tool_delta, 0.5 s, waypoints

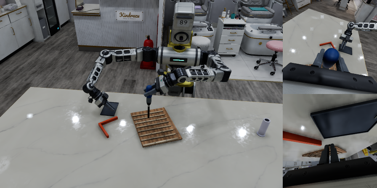R -190 891 1126, 68 72 -12, 11 6 99, 6. L 30 661 982, -85 53 1, 1 0 100, 34. Base. Camera 940, 0 57 82, 100 0 0

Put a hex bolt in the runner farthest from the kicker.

R430488557505557469494 L501500499500500500466 B500500500
